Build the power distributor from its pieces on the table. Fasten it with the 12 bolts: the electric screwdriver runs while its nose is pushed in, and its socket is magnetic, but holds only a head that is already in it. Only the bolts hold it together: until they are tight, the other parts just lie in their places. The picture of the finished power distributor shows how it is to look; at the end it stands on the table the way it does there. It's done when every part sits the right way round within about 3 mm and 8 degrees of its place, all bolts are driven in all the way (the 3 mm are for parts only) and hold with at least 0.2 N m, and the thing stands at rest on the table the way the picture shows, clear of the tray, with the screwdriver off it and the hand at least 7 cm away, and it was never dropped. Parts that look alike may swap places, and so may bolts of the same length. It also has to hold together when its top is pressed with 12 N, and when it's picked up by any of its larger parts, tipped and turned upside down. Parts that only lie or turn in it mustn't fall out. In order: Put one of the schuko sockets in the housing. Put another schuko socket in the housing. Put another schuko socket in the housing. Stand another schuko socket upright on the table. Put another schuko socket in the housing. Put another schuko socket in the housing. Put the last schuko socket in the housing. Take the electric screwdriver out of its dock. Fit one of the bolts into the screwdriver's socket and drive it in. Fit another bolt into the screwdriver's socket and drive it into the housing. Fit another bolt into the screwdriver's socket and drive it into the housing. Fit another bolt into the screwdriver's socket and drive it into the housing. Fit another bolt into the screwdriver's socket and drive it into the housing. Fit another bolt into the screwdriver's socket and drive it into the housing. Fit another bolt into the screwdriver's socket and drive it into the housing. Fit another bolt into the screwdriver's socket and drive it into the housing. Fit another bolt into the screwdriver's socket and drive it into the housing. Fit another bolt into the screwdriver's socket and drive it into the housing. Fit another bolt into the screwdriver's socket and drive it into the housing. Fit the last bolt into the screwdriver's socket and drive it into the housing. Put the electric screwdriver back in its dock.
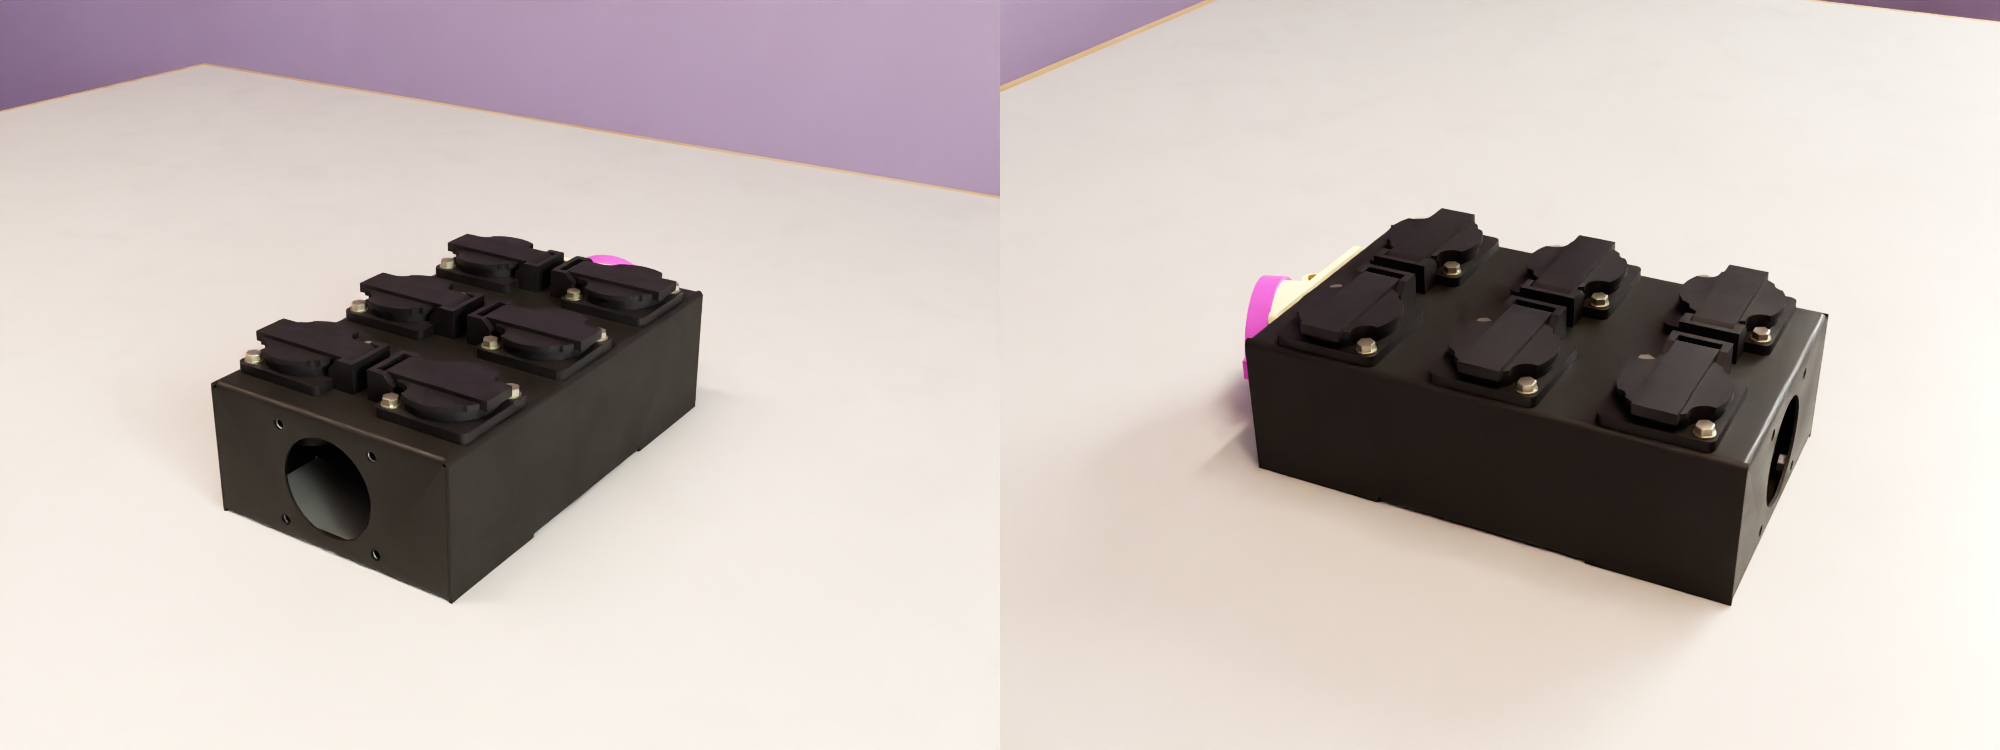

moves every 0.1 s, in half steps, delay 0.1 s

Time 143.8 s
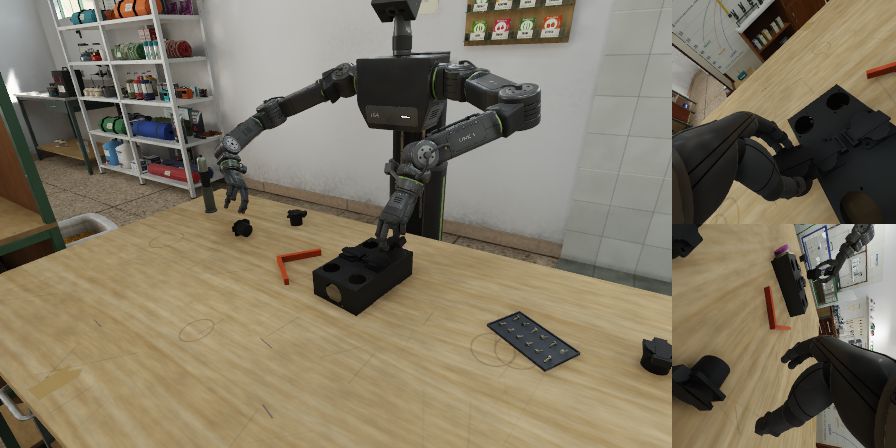C525 R415619540471587461574494432071t513498605i520581605m505581605r491534555l482534549e439563637 L519610457494598520565489575038t513486604i521438605m505433605r491464547l482465542e605546496

L377502507529502533500
L381504506529502531500
L390508505527502527500i498508498
L420520505520500520500
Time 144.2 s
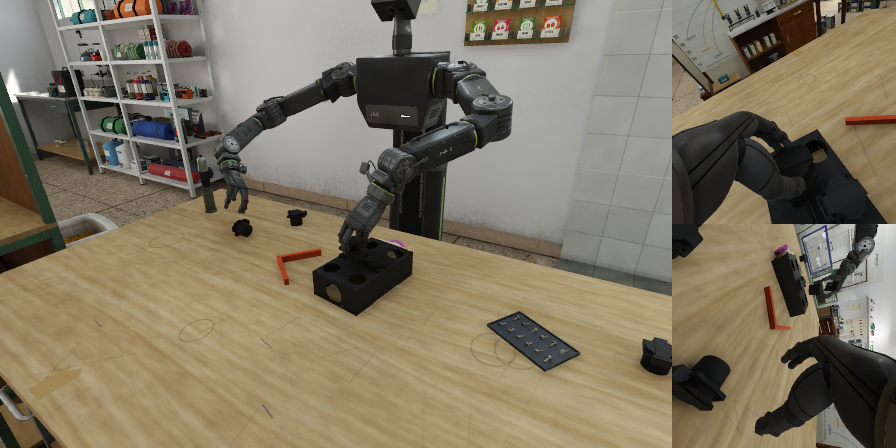C525 R415619540471587461574494433071t513498605i520581605m505581605r491534555l482534549e439563637 L498610458477590537568487572038t513486604i521438605m505433605r491464547l482465542e587553497

L455534505509500513500
L485534503
hold
L503508500
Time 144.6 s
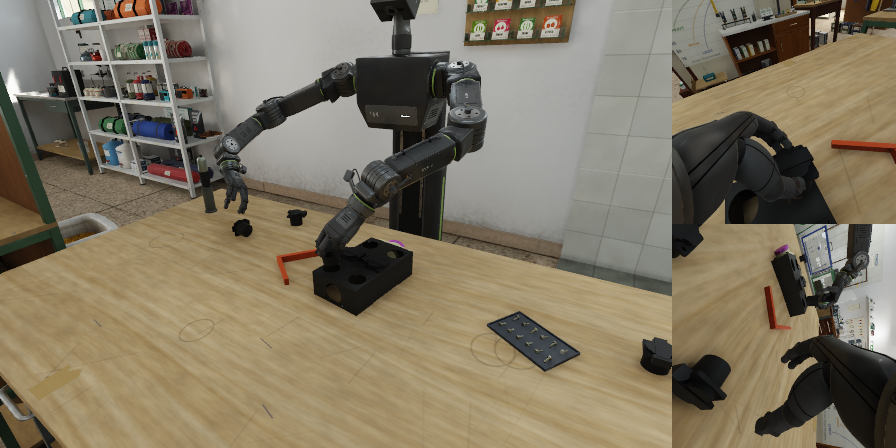C525 R415619540472587461574494433071t513498605i520581605m505581605r491534555l482534549e439563637 L492615459472587541569488571038t513486604i520438605m505433605r491464547l482465542e580558500

hold
hold
hold
Lt500479495
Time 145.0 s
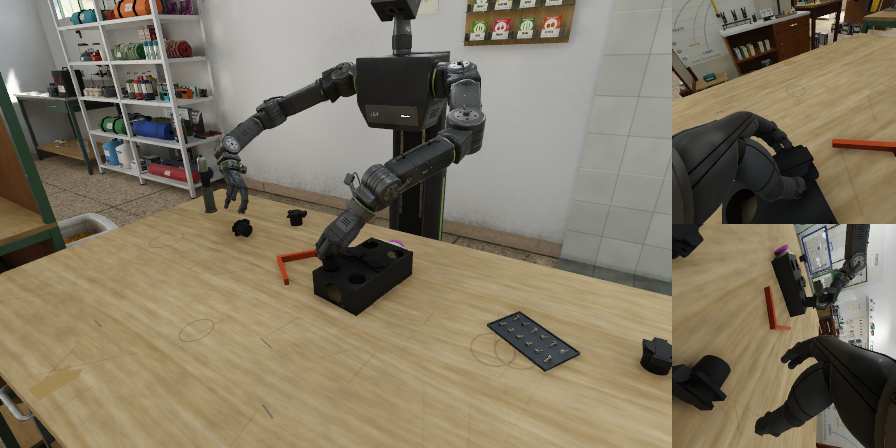C525 R415619540472588461574494433071t513498605i520581605m505581605r491534555l482534549e439563637 L492615459472587541569488572038t513486604i520438605m505433605r491464547l482465542e580558500

hold
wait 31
Lt501479496
hold
hold
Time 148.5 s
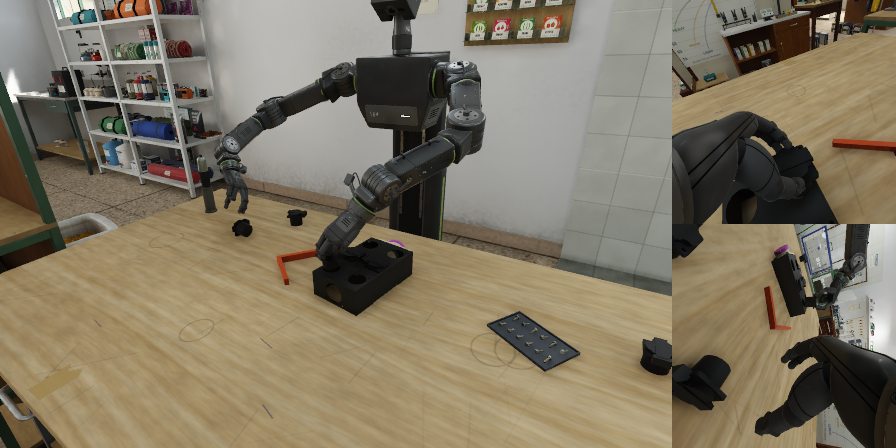C525 R415619540472587461574494433071t513498605i520581605m505581605r491534555l482534549e439563637 L492615459472587541569488572038t513487604i520438605m505433605r491464547l482465542e580558500

hold
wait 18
L504498502500498500500
L506500501502494499500
L506502501
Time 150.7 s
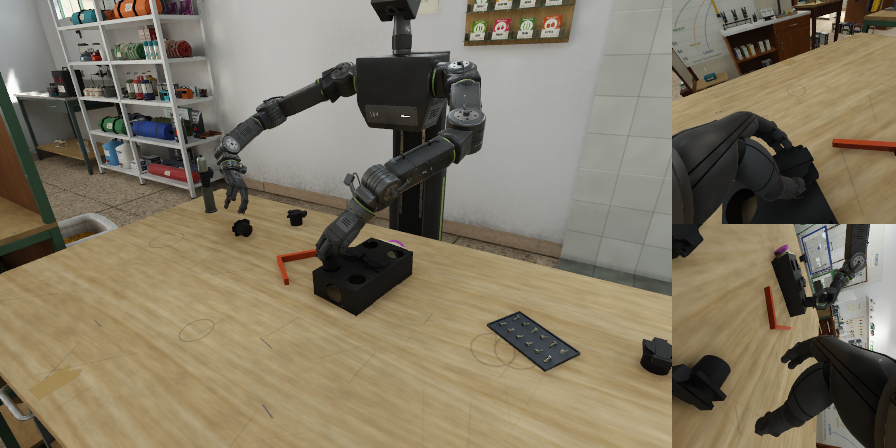C525 R415619540472587461574494433071t513498605i520581605m505581605r491534555l482534549e439563637 L492616459472587541567488573038t513487605i520438605m505433605r491464547l482465542e580558500

L504506502
L502506503500498500500
L501506502
L500504500
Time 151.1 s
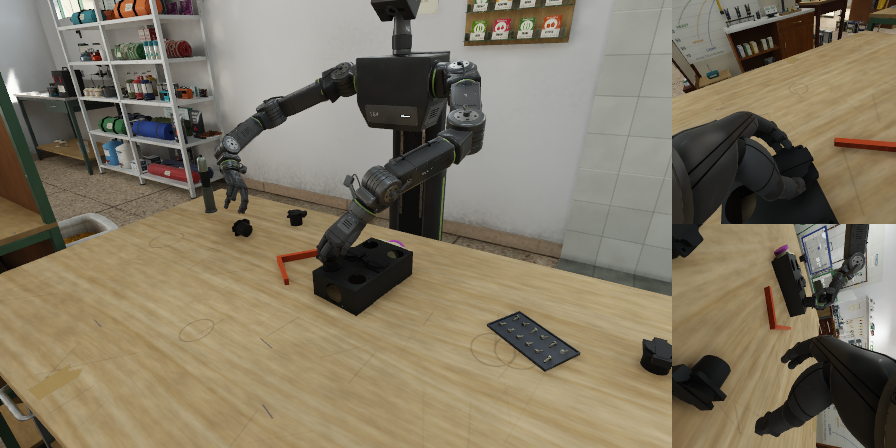C525 R415619540472588461574494433071t513498605i520581605m505581605r491534555l482534549e439563637 L492617459472587540567487574038t513487605i520438605m505433605r491464547l482465542e580559500

L499500498
L498498497
L498498497
L500500500497500502500
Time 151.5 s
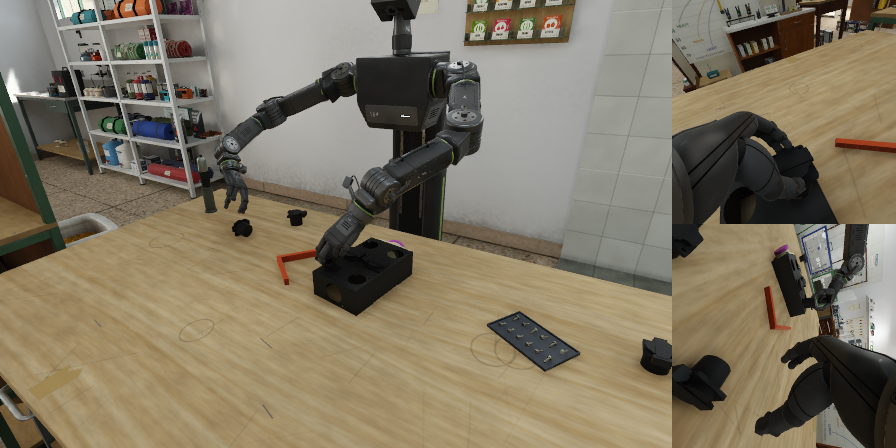C525 R415619540472587461574494433071t513498605i520581605m505581605r491534555l482534549e439563637 L491617458472587541567487574038t513487605i520438605m505434605r491464547l482465542e579559501

L501500502496500505500
L504500502493500507500
L505500504493500507500e515500497
L505502504491500509500m501512497
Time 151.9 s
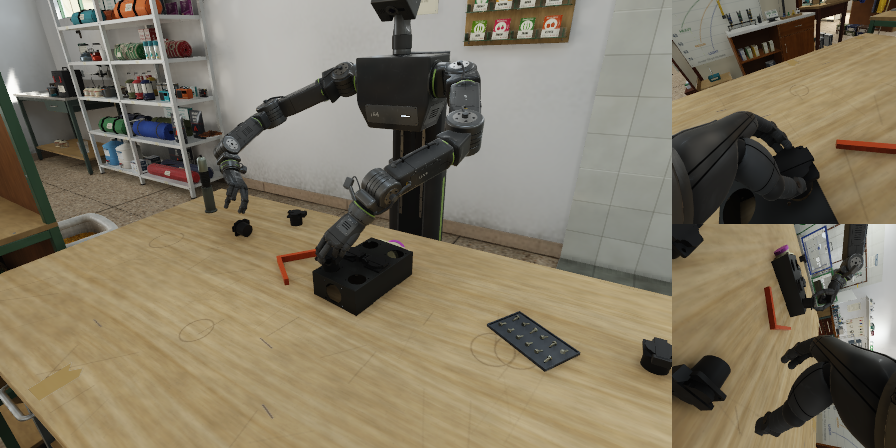C525 R415619540472587461574494433071t513498605i520581605m505581605r491534555l482534549e439563637 L491618458469587538567492574038t514487605i520438605m505434605r491464547l482465542e581560500

L506502505493500507500t499478495
L506502505493500507500
L505502504493500507500
L505502504491500509500
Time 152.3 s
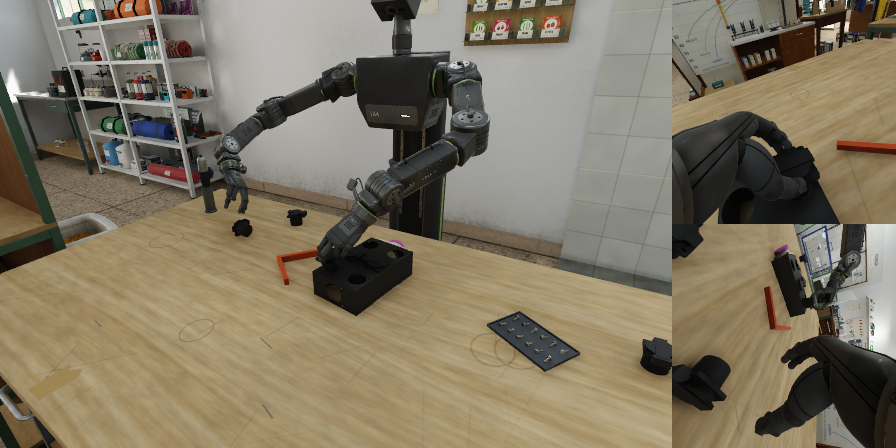C525 R415619540472587461574494433071t513498605i520581605m505581605r491534555l482534549e439563637 L492618459465587534567498574039t513487605i520438605m506434605r491464547l482465542e584560500

L505504507491500509500
L506504505490500507500
L506506508490500507500
L509508509491500509500
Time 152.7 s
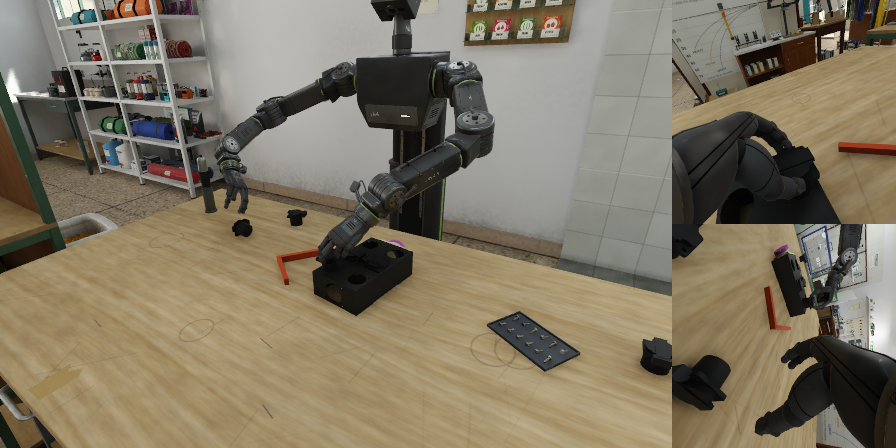C525 R415619540472588461574494433071t513498605i520581605m505581605r491534555l482534549e439563637 L492619459462588530567504574038t513487604i520438605m506434605r491464547l482465542e587561499

L510510507493500507500
L509514506i499509498
L508518504497500502500t498481496m499514496
L503498500500500500500
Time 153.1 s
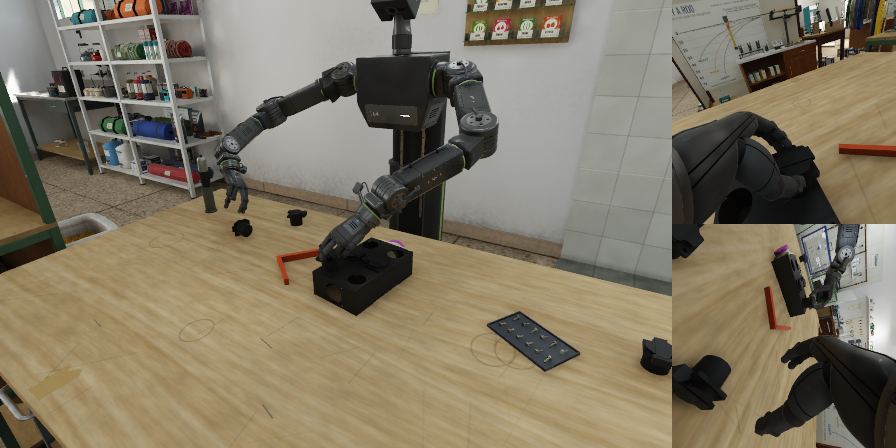C525 R415619541472587461574494433071t513498605i520581605m505581605r491534555l482534549e439563637 L492619460459587527567509574037t515485604i521437605m506433605r491464547l482465542e589562500

L504496499i498511498
hold
Li499510498
hold
